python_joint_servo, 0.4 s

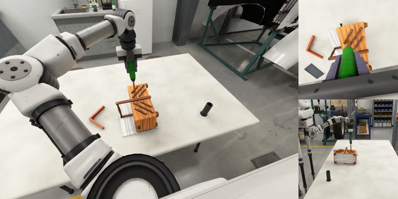R joints -41 112 85 90 68 94 -51, 763 -72 318, 0 0 -100, -2 -100 0, 32. Torso joints 641. Base. Head -16 49. Camera 245 -21 670, 63 -18 -76, -27 -96 0
arm.servo_j([-0.707, 1.957, 1.483, 1.576, 1.182, 1.647, -0.884])
arm.gripper.move(0.032)
torso.move(0.641)
base.move(0.000, 0.000, 0.000)
head.move(-0.277, 0.857)

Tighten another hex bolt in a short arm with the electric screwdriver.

arm.servo_j([-0.703, 1.983, 1.462, 1.551, 1.160, 1.676, -0.874])
arm.gripper.move(0.023)
head.move(-0.276, 0.857)
